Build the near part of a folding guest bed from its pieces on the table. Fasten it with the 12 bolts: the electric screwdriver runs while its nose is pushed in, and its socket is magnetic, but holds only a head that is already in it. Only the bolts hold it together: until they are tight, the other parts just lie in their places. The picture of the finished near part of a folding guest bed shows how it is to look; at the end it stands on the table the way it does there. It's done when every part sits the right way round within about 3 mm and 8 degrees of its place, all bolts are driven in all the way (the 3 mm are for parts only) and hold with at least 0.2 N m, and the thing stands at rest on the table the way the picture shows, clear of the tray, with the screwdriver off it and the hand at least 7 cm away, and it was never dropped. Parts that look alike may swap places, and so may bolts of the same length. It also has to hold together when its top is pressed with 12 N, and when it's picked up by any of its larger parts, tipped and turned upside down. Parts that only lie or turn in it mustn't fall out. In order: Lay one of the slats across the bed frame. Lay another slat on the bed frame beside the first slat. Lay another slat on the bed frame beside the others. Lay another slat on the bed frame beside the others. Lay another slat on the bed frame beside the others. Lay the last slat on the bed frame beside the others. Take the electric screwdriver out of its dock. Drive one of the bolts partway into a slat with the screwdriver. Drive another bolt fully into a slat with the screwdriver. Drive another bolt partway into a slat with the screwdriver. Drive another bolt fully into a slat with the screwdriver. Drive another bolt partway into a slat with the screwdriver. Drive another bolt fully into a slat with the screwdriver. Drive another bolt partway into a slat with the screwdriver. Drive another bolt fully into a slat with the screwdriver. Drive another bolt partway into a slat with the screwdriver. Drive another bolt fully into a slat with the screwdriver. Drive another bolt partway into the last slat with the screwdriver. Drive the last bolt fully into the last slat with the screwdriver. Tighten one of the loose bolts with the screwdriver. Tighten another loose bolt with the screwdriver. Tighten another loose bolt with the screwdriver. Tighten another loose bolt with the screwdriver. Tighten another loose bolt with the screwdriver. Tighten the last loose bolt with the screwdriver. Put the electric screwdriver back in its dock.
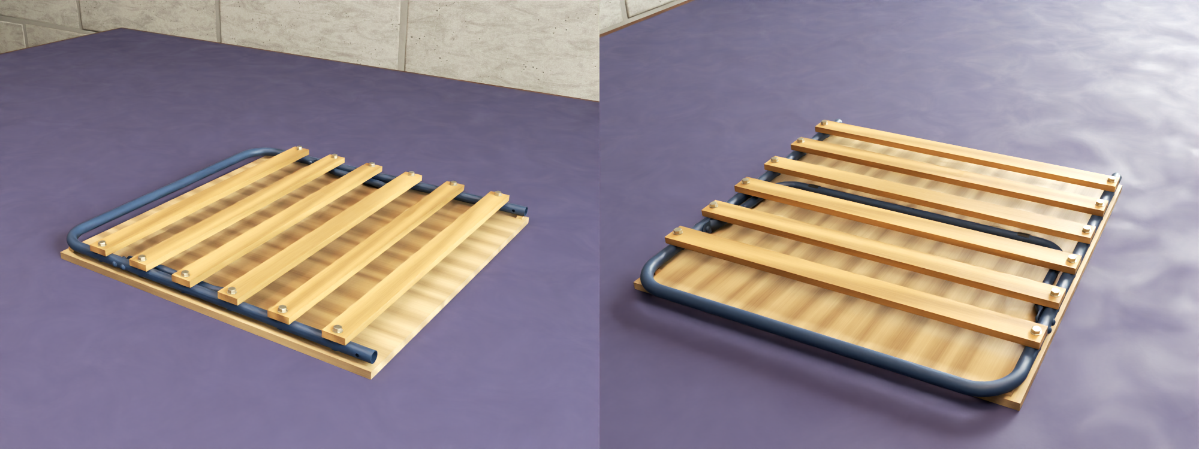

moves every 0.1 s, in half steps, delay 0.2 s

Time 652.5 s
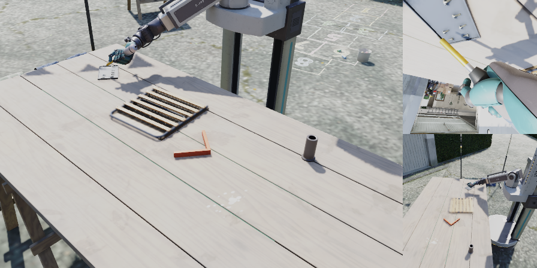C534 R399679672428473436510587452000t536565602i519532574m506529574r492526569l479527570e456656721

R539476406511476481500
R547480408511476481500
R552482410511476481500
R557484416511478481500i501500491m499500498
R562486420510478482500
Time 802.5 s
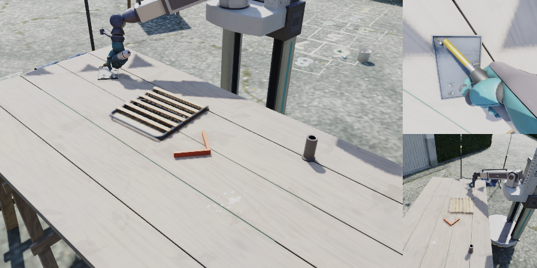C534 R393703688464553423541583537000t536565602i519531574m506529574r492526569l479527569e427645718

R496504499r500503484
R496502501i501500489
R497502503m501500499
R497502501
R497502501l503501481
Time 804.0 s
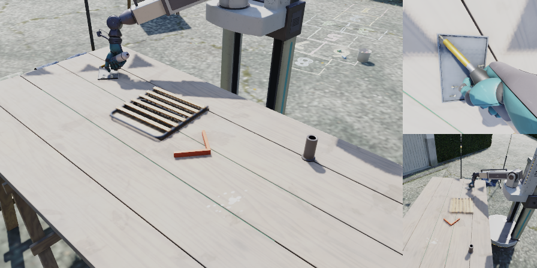C534 R392705688468555423541582541000t537565601i519531574m506529574r492526569l479527569e423646717

Rt498503499i500501489
Rm499500499
hold
Rl503501482
Rm500500499
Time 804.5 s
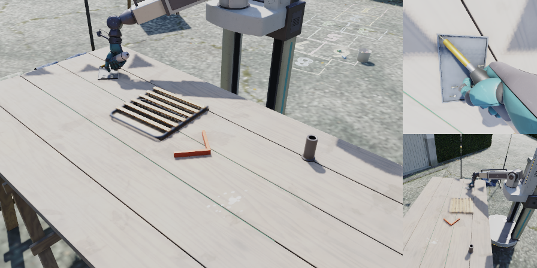C534 R392705688468555423541582541000t536565602i519531574m506529574r492526569l479527569e423646717

hold
R496496501494504504500
R494494500487510508500t498503498i501500489
R492492499482512511500m501500499
R493492502481514512500
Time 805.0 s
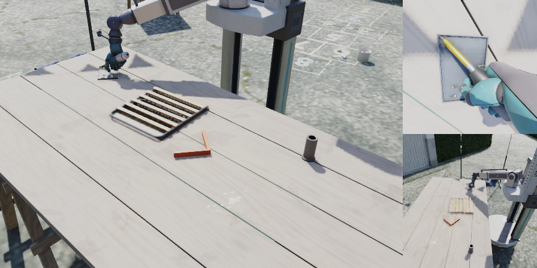C534 R391705688466553423540583539000t536565602i519532574m505529574r492526569l479527569e424647718

R493492502481514512500
R493492502481512512500
R493490502481512512500
R493490502481514512500
R493490502481514512500
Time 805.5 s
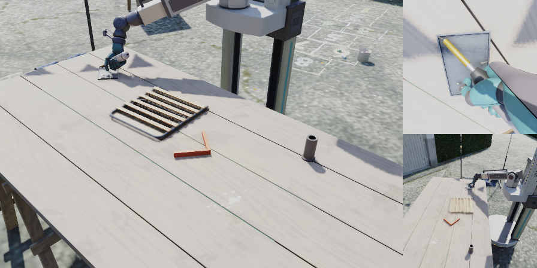C534 R389702688451535420534592520000t536565601i519531574m506529574r492526569l479527569e430649723

R493492502481512512500
R495492502481512512500
R495490502481512512500
R495492502481512512500
R495492502481512512500
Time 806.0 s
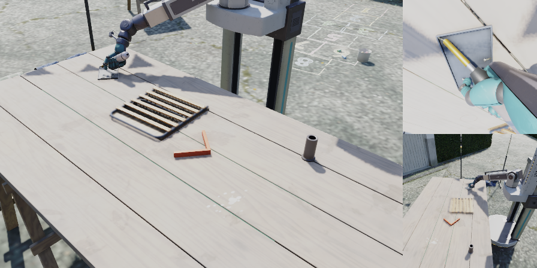C534 R387699688438515423524597499000t536565601i519531574m506529574r492526569l479527569e437654727

R495492502483512513500i502501488m499500499
R495492502483512511500
R496492505482512511500t497503499l504501482
R496492505481512512500
R496492505481512512500
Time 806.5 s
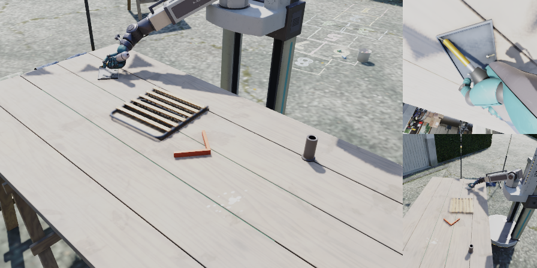C534 R386696689429494430511597481000t536565601i519531574m505529574r492526569l479527569e443659729

R499494504481512512500
R499492504483512511500t498503499i501501488m501500499
R499494504482512511500
R498494506481514512500
R498492506481514512500t498503498
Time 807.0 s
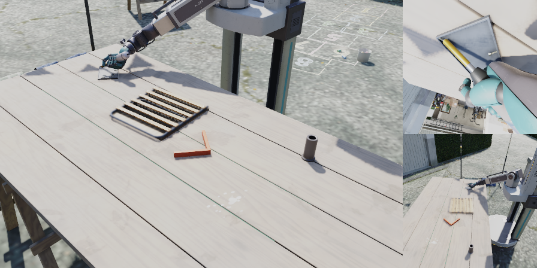C534 R385693691423474441497593464000t536565602i519531574m505529574r492526569l479527569e448666729

R498494506482514511500l503501482
R500494506482514511500
R500494506482514511500
R500494506482512511500
R499496504487508506500
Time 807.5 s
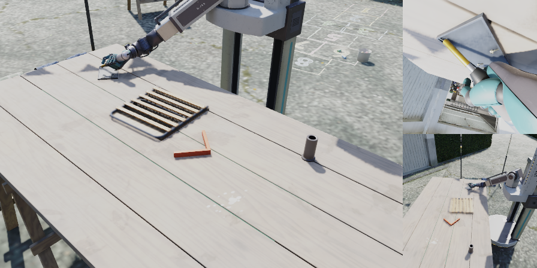C534 R385691693421456457481584450000t536565602i519531574m506529574r492526569l479527569e452673728

R497496501
R496498499503498497500
R496498499509494493500m500499500
R497500497511492491500
R495500496514492490500i500500488
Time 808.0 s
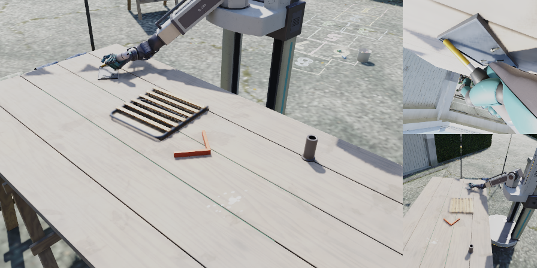C534 R385689695421448466473578444000t536565602i519531573m506529574r492526569l479527569e453677727

R497500497511492491500m499500499
R498500499508496494500
R498498499
R499498497m500501500
R501496496m501501500
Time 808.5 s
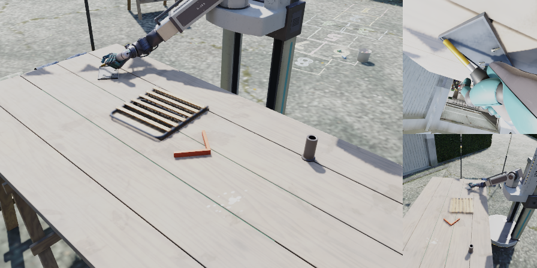C534 R384690694421456457481584449000t536565602i519531574m505528574r492526569l479527569e452673728

R504492495i501500488
R504486495501498496500
R504484495
R503488497
hold
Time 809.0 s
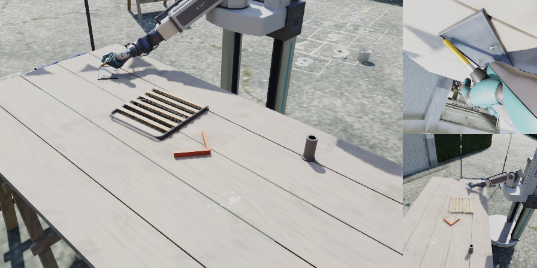C534 R385689693421457456482585450000t536565602i519531573m506529574r492526569l479527569e452671728

Rm500500499
hold
hold
Rl503500482
hold
hold
Ri502500489
Rm500499499l503500483
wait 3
Rt499503498
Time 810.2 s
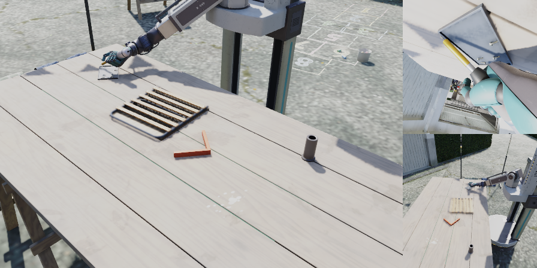C534 R386687693421457456482585450000t537565601i519531574m506528574r492526569l479527570e453670728

Ri501501488
Rm499500499
hold
hold
Rm500501500
Rl504500482
Ri500501488
hold
hold
Rt498503499m501500499
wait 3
Rl504500483
Rr500503483
Rt497503498
Rl503500483
Rl504500483
Rl503500483
Ri501501488m499499499l502502481
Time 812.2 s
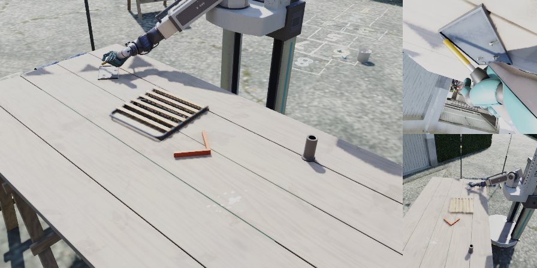C534 R386687693421457456482585450000t536565601i519532574m505529574r492526569l479527569e453670728

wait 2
Rt498503499
R503496492l503501480
R512490483502496494500i502500488
R526482467505490491500m501500499
R540472446507484486500
R542468428508480482500
R536466415511478481500
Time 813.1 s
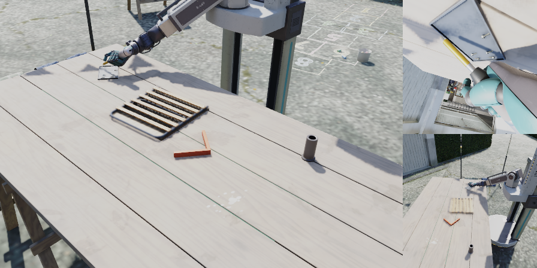C534 R390685688422461452487586451000t536565602i519531574m505528574r492526569l479527569e455667726

R526468405511476481500
R525472403511476481500i501501488m500501499
R527476404512476479500
R535478406512476479500l503501479
R542478409511476481500
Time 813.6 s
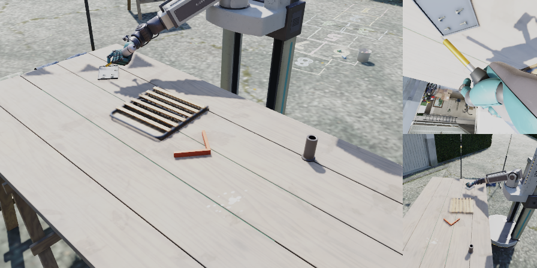C534 R399678664428478434511590458000t536565602i519531574m506529574r492526569l479527569e456652714

R550480411508476482500
R554482411508476482500
R560484413511478481500
R564484418511478481500t499504498
R567486422508478482500m499500500
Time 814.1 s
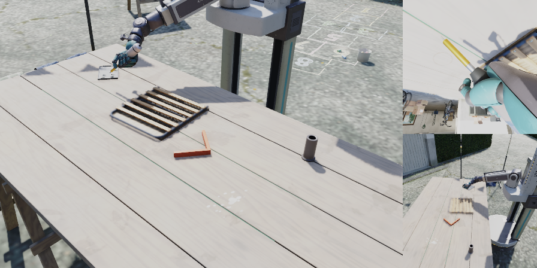C534 R412674640441495420532590471000t536565602i519531574m506529574r492526569l479527569e456642698

R572488426508478482500
R575490429508478482500
R580492434510478482500l503501478
R582492440510478482500t498503498m500499499
R587494445508478482500r499503484
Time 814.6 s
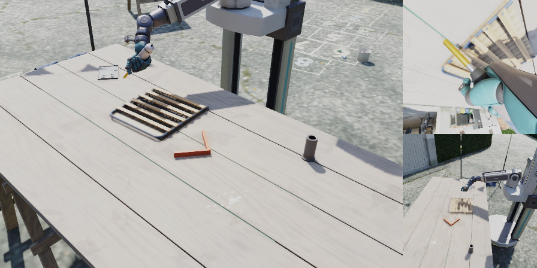C534 R431672621456510411550585485000t537565602i519531574m505529574r492526569l479527569e461635683

R590496448508478482500
R590498453508478482500m501500500
R592498455508478482500
R590498455510476482500
R585500445511476481500
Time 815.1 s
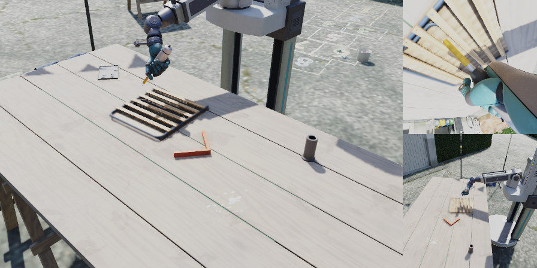C534 R455671607475522406563578501000t536565602i519531574m506528574r491526569l479527569e470631670

R578502434511476481500m500500499
R572504427509476480500
R567504424510474478500
R565506421512474479500r500503484
R566510419511474481500l503501477
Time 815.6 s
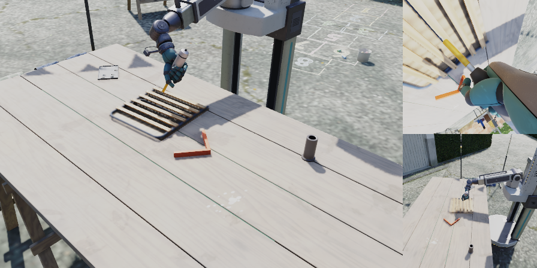C534 R477672591498532405572566521000t536565601i519531574m506529574r491526569l479527569e476630654

R565514421511476481500
R558516429509478480500
R550518441508480484500
R536522457506486489500t497503499
R519524477505492493500m500501499l504501477
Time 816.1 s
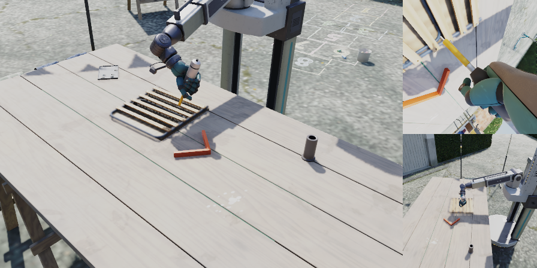C534 R495676572523539411575551542000t536565601i519531573m506529574r492526569l479527569e477634628

R505522491
R500516500
R499510502l504501478
R497504501m499500500l505500479
R498500499501500503500
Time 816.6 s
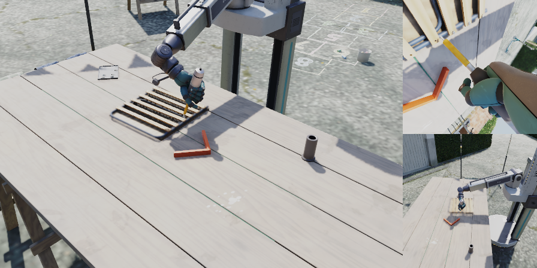C534 R499682567529539413575547547000t536565602i519531573m506529574r492526569l479527569e477640619

hold
Rl504500479
Ri500501488
hold
Rm501499499
hold
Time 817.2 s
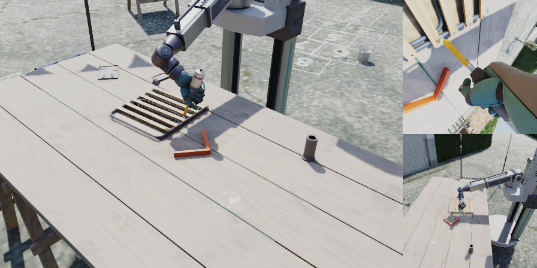C534 R499683567529540413575548547000t536565602i519532573m505529574r492526569l480527569e478640619

hold
Ri501500488l503500479
hold
Rl503501480
Rt498503498
hold
Rm500501500
Ri502501488
Rl504501480
Rt499502498
hold
Rr500503484
R498498495m500500499
R497500490
R498502489t498502500i501501488l503501481
